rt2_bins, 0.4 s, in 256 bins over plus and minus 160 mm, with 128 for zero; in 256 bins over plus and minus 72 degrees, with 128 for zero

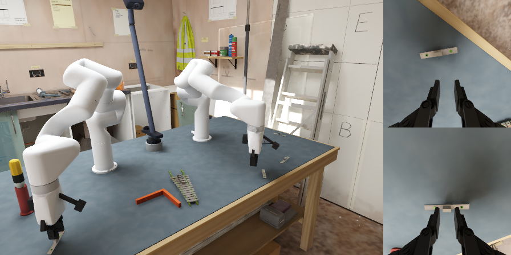R 486 -642 56, 0 0 -100, 81 -59 0, 27. L 596 199 79, 0 0 -100, 54 -84 0, 27. Camera 1304 -710 613, -75 58 -31, 61 79 -2

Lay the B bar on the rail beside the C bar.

0 128 128 128 128 128 128 178 147 157 116 128 128 141 178
